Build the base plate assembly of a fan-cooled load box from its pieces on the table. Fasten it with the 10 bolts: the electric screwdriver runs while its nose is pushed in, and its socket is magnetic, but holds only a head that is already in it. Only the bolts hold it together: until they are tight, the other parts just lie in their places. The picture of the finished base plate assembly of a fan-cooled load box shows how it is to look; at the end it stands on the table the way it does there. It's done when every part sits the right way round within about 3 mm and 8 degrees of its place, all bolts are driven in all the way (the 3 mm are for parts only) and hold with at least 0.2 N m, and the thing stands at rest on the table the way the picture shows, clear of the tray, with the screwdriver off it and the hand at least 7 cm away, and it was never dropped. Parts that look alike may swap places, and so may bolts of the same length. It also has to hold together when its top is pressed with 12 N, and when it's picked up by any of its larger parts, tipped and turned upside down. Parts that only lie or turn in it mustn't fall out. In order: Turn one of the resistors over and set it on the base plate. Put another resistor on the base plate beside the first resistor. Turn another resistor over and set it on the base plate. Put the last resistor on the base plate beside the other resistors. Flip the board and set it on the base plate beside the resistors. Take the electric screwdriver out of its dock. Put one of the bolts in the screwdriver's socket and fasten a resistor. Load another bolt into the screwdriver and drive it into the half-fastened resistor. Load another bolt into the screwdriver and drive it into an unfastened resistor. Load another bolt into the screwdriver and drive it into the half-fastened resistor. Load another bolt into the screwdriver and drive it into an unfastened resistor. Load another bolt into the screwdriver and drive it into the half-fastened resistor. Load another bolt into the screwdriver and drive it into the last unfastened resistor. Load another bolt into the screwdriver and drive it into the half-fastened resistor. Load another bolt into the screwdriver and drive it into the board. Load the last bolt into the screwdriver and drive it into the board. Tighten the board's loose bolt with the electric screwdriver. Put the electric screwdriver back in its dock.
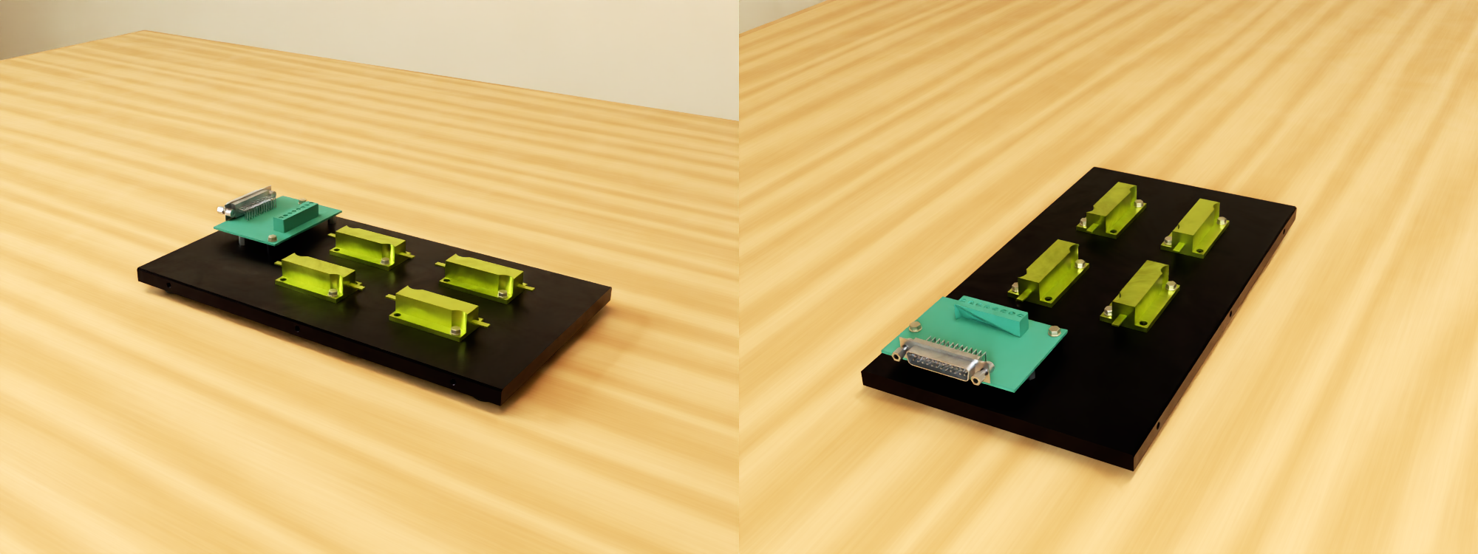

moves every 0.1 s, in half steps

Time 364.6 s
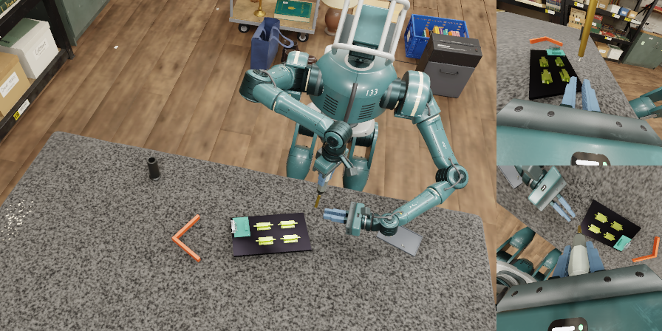C552 R572767445500600500430500429027e517711494 L584814443408523532533501594013e695789467

R407516501 L573512488457506490496
R399526499500502500500e436520537 L579516489434512483500
R401536498500504500500 L579518489419520479500
R402538497 L579520489416526474500
R401538495500504500500 L579520489418532470500
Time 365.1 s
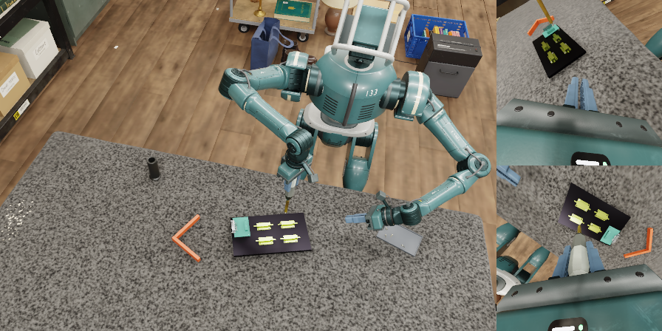C552 R545775445500600500428500430027e501718503 L605819440420557519552550569007e710777470

R401538495 L579516489419538467500
R409540496500502500500e464524529 L579516489424544464500
R426542496500502500500 L583516488430548462500
R447542499 L585516487435552459500
R472536501501502502500 L587516486440556453500
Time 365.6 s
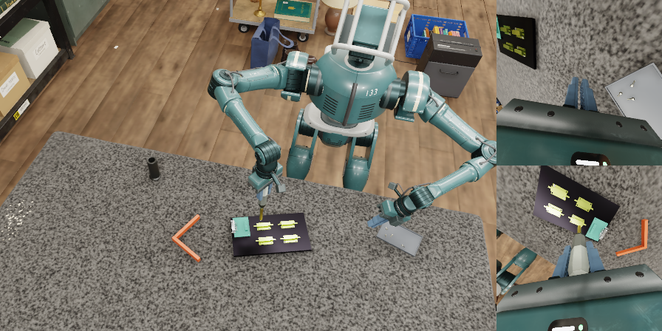C552 R525787444501600500427501432027e492725510 L627823437450587499587550499007e719766474

R491524501 L586514484447558451500
R502510499 L586514484454560449500
R502502499 L578518487461558451500
L558528490472544461500
L537536495484528472500e498498497
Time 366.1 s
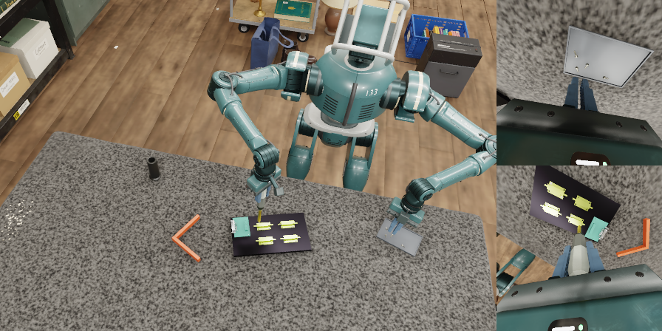C552 R525789444500600501426500432027e491727510 L646829434483597481583504445007e723762476

L517534496493514486500
L505526497
hold
L501504502
hold
hold
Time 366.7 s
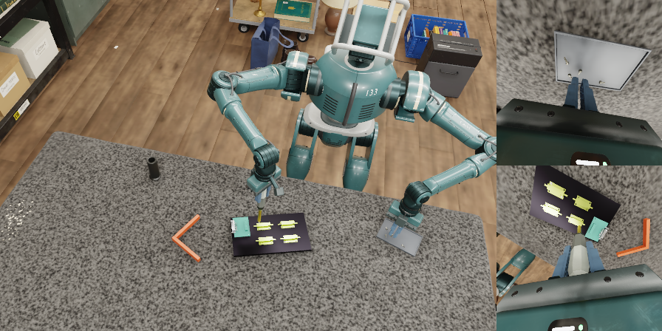C552 R525789444500600501426500432027e491727510 L648834434486597480581499442007e722763476

hold
hold
hold
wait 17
R500500500 L500504500
R498506501 L498510501501502502500
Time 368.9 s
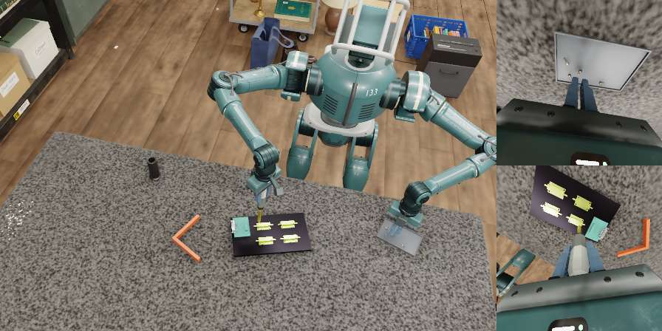C552 R525790444500600500426500432027e491727510 L648834434486597480581500442007e722763476

R497512502 L498518501
R497512502 L497518499
R498510501 L499516498
R498506501 L500512500
R498504501 L500508500
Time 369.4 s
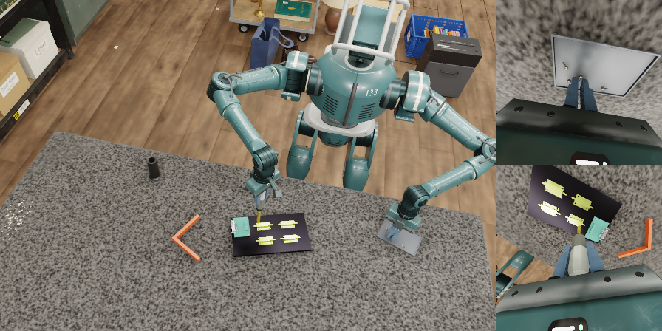C552 R525793444500600501426501432027e491728510 L647838434486597481581500441007e721765475

R498504501 L498504501
L498504501
R500500500
L500502500
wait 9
L500502500500502500497
R500502500
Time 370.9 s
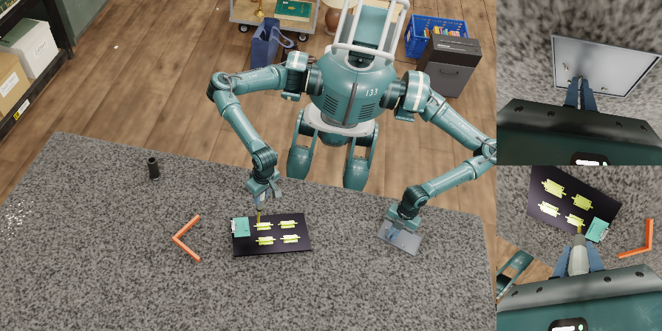C552 R524793444500600500426501432027e491728510 L647839434486597481581500441005e721765475

R500508500
R500512500
R500510500
R500510500 L500502500500500500497
R500512500
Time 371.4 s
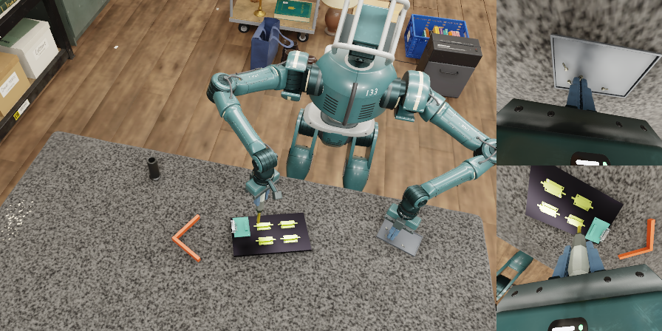C552 R524795444500600500426501432027e491729510 L647839434485597480580500441002e721765475

hold
R500510500 L500502500501500502504
hold
R500510500
R500510500
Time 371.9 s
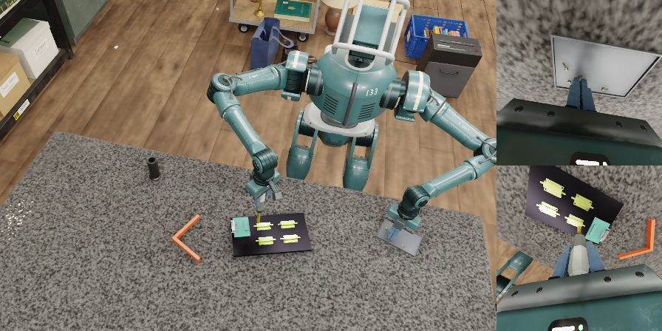C552 R525796444500600501426500432027e491729509 L647839434485597481580501441002e721765475

R502512499
hold
hold
L499494498
R499510498 L499482498
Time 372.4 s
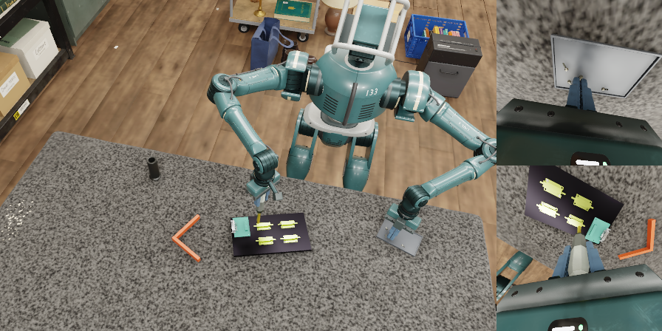C552 R525796444500600501426500432027e491729509 L647838434485597481580501441002e721765475

L489466498503492505500
R498510501 L477456501509480513500
L454458506522462526500
R501510502 L431466512532444538500
R500510500 L417474512543434544500
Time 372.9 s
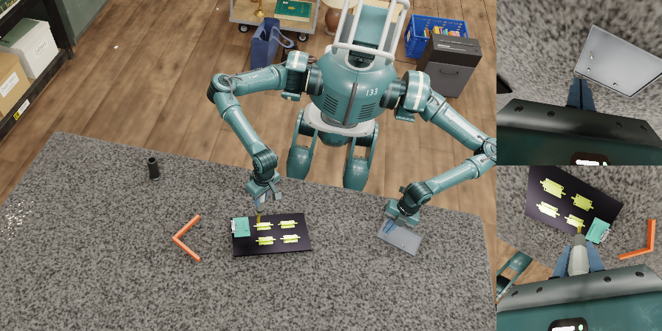C552 R525796444500600501426500432027e491730509 L640829435474596487590519460002e720764474

R498512501 L414478511550434544500
L413480509555434540500
L416480510560436537500
L417480512567440533500e471522481
R500512500 L417480512570444530500
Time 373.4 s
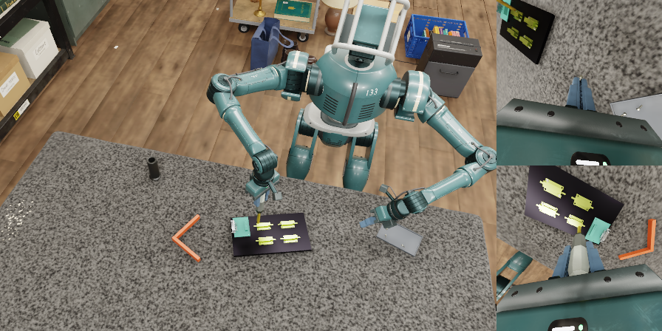C552 R525796444500600500426500432027e490730509 L615822438440579510575551542002e713770470

L415476513574448525500
L417474512578454523500
L418474511578460520500
L419476512576466517500
L422482516557476510500
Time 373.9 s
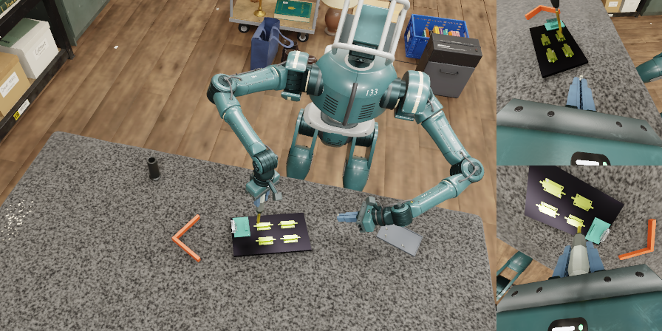C552 R525796444500600501426500432027e491730509 L593816441419551528539512591002e702780465

R498510501 L426490518532488505500
L442498517514494503500
L462500511
L481502503
L491502501
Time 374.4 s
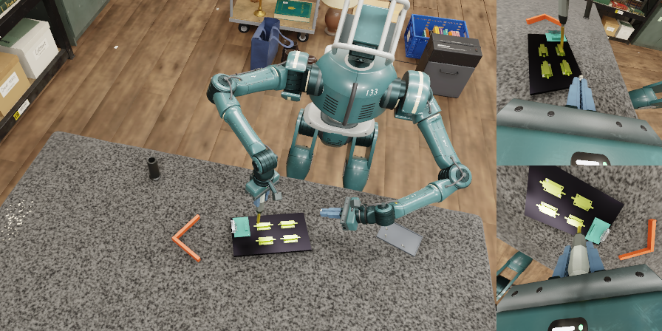C552 R524796444500600500426500432027e490730509 L580815445415544530533498594002e693783462

hold
hold
L502500499
hold
hold
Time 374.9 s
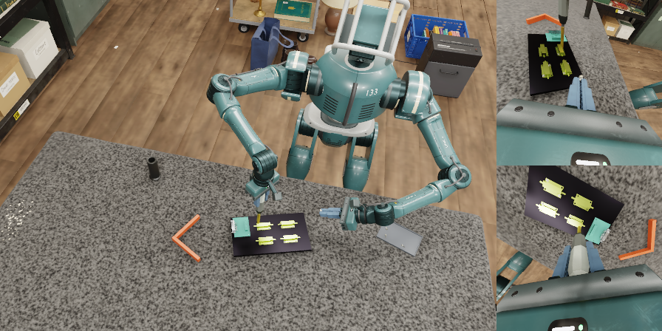C552 R524796444500600500427500432027e490730509 L579815445415544530533499594002e693783462

hold
hold
hold
hold
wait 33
R500502500
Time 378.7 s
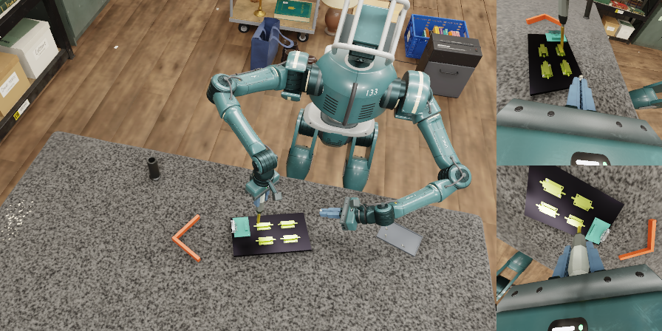C552 R524796444500600500426500432027e490730509 L579815445415544530533499594002e693783462

R500492500
R500472500
R501448502
R514424500e511464505
R531418499 Le501494497
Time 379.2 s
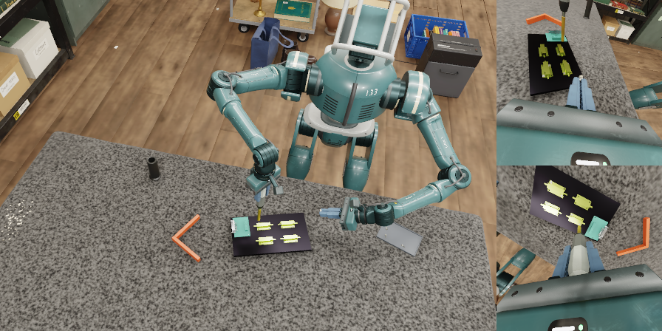C552 R525789444500600501426501432027e491726510 L579815445415544530533499594002e693783462

R553420501
R572426503
R583438506500506500500
R589448504500514500500
R593468503500524500500
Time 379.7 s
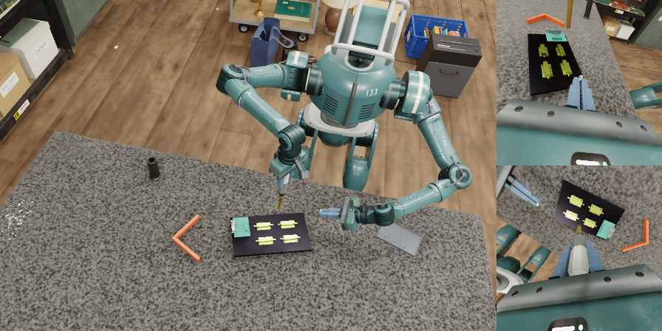C552 R544768445500600500423500436027e500716505 L579815445415544530533499594002e693782462

R598486503500534500500e554470469
R603494500499540498500
R605492496499544498500
R596498497500540500500
R582506501500534500500
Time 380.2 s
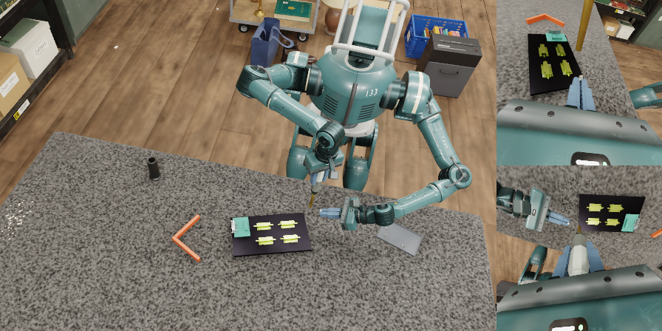C552 R569766445500600500407500464027e517709496 L579815445415544530533499594002e693782462

R553514501500524500500
R524516501499512498500
R507512500
R501502502500500500500
hold
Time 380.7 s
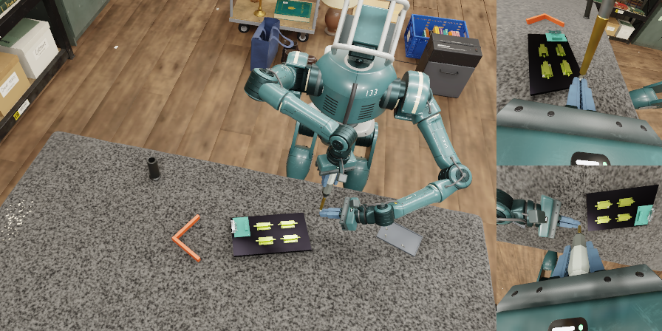C552 R579770445500600500403500478027e522709493 L579815445415544530533499594002e693782462

R500498500
hold
hold
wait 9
R498504501
R498512501
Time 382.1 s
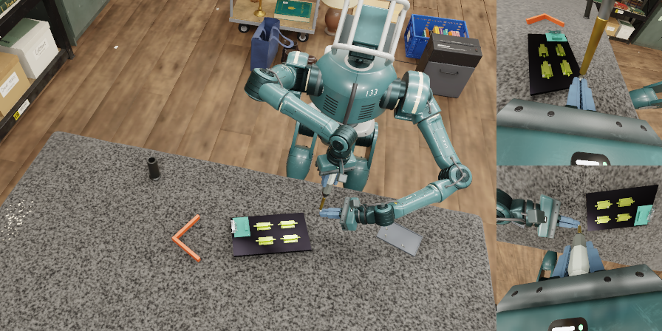C552 R579770445500600500403500477027e522709493 L579815445415544530533499594002e693782462

R500514500
R500508500
R502502499
R502500499
R504500499
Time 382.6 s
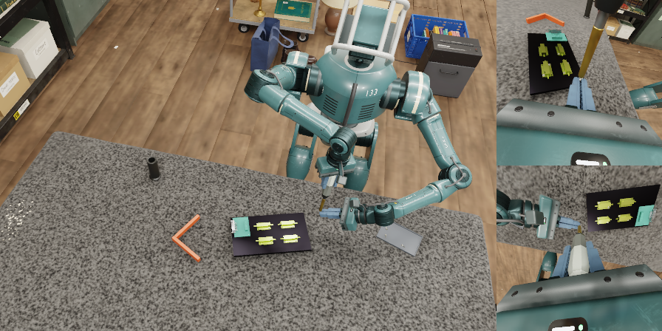C552 R579772445500600500403500477027e522710492 L579815445416544530533499594002e693782462

R504500499
R502500499500486500500
R499500498499472498500e496502501 L500498500
R498500501499464498500
R499500503500464500500
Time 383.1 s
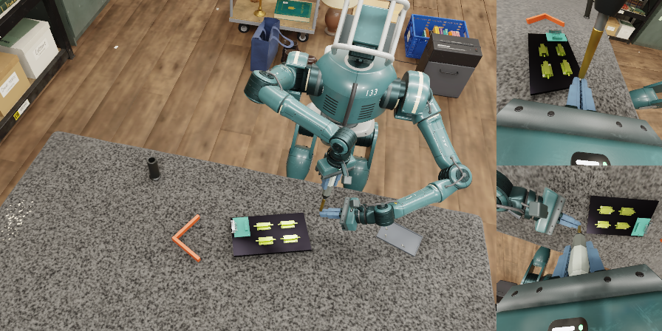C552 R579772445500600500409500458027e521711492 L579815445415544530533499594002e693782462

R501500502500476500500
hold
hold
L500500500500500500490
hold
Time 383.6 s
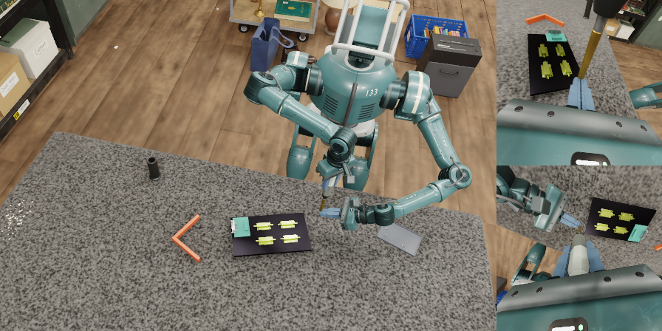C552 R579772445500600500412500452027e521711492 L579815445415544530533499594000e693782462

hold
hold
hold
hold
hold
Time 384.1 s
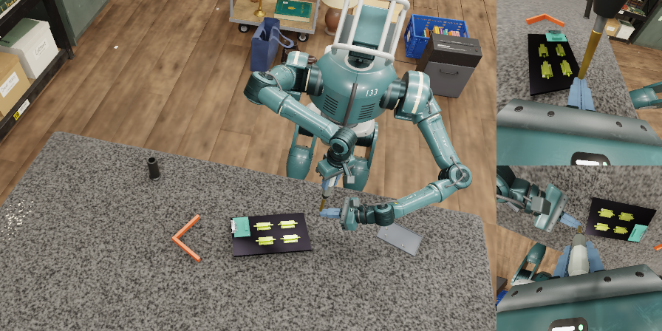C552 R579772445500600500412500452027e521711492 L579815445415544530533499594000e693782462

hold
hold
hold
R500500500
R500500500
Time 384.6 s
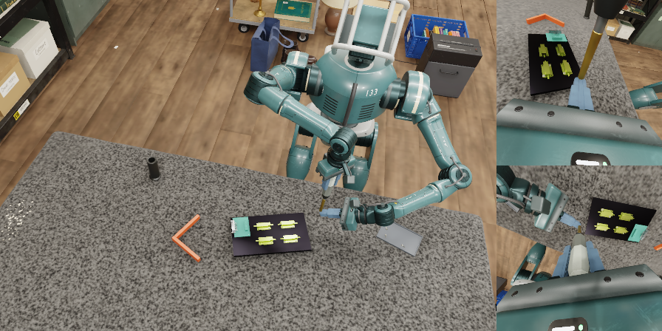C552 R579772445500600500412500452027e521711492 L579815444415544530533499594000e693782462

R500500500
R500500500 L500500500500500500514
L500500500500500500510
R500500500
hold
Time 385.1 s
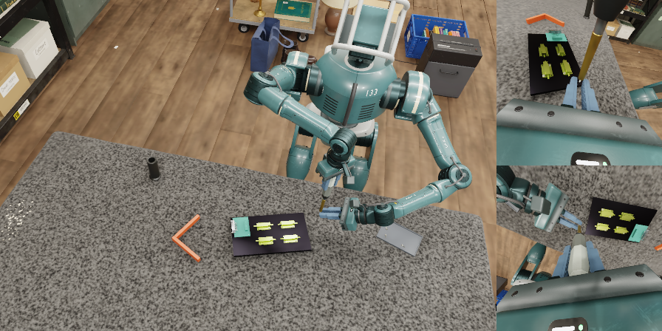C552 R579773445500600500412501452027e521712492 L579815444416544530533499594010e693782462

R500494500
R501486502
R501478502
R501474502
R500476500
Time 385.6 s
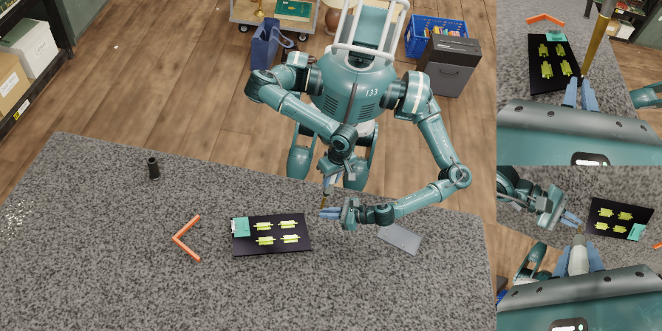C552 R579769445500600500412500452027e521710492 L579815444415544530533499594010e693782462

R500480500
R500486500
hold
hold
hold
hold
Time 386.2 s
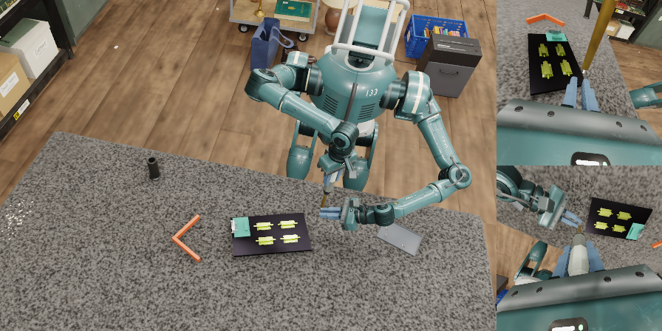C552 R579766445500600500412501452027e522709493 L579815444416544530533499594010e693782462

hold
hold
hold
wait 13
R491498497 L511498498
R476500489 L524498494500500500503
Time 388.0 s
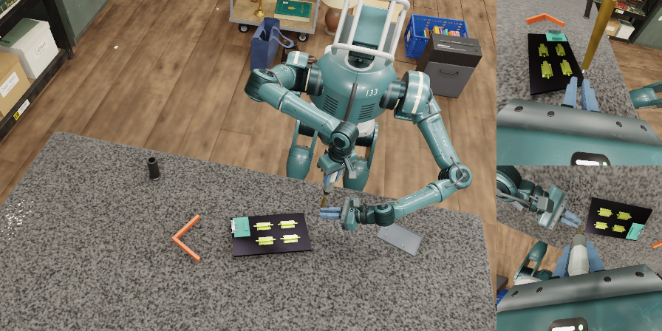C552 R578766445500600500412500452027e521710493 L580815444416544530533499594010e694782462

R452504479500498500500 L546504486488504496500
R431512468500494500500 L566510480473508492496
R418522463500490500500 L578514477451514484500
R414532461500486500500 L582518482431520476500
R413534459500484500500e472526504 L586520484423528467500
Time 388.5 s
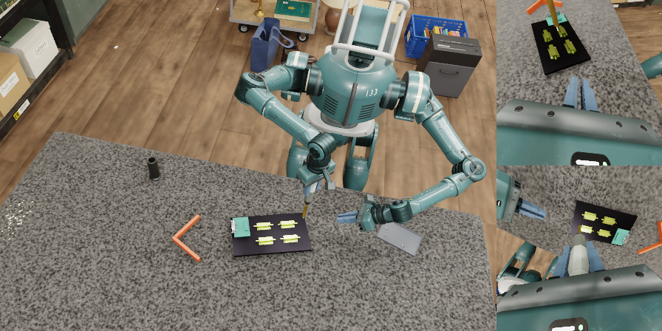C552 R563770437501600500415501447027e513716494 L595817440422558522541520589008e705775465

R414532461500484500500 L589522487424534461500
R419534460498484501500 L592524487429538458500
R423538460498484501500 L592524487434542455503
R435542466500486500500 L591522486438546450503
R452546474500490500500 L593520485445548445500e517468508
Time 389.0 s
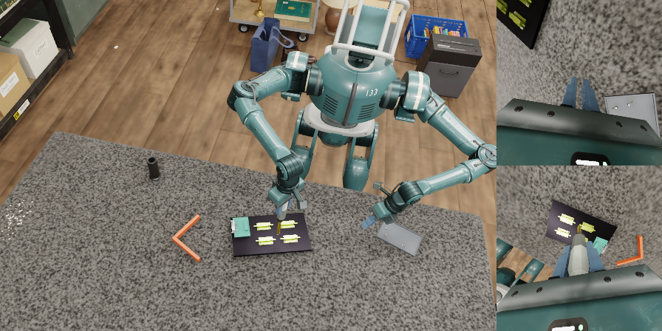C552 R541780427501600500424501435027e508724494 L619823437453588493578545543011e715764469

R472540487 L592518483452550441497
R492530498498498501500 L586516484458550439500
R501516502 L569522488469540449500
L549532491480528463500
L528538496490516478500
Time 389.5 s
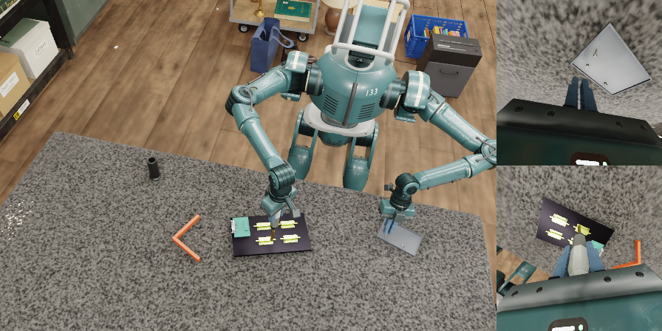C552 R536789424500600500426500432027e507727493 L642830433493594467599504490006e717761470

R501498502 L509532499
L498520501
R500498500
hold
hold
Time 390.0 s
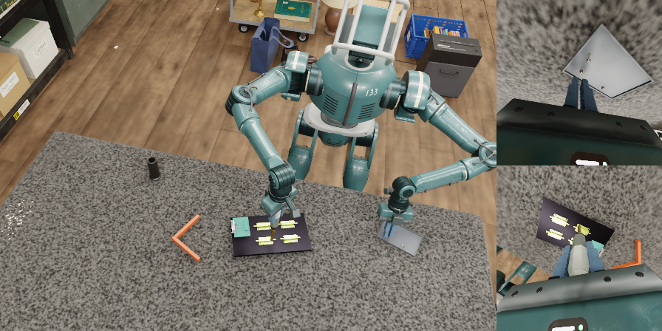C552 R536789424500600500426500432027e507727493 L643834432496594466599500488006e716763469

hold
hold
hold
hold
hold
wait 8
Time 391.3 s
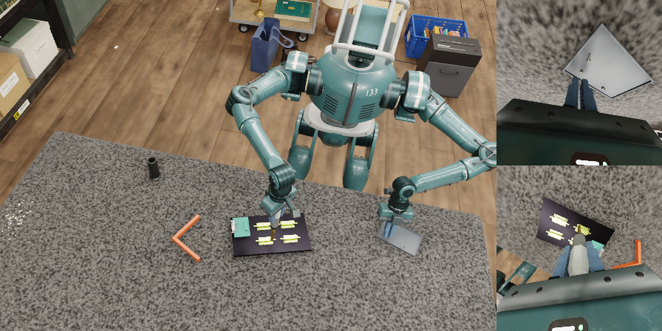C552 R536789424500600500426500432027e507727493 L643834432496594466599500488006e716763470

hold
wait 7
R501504502 L500504500
R502512503 L500512500
R503516505 L500516500
R502514503 L502516499
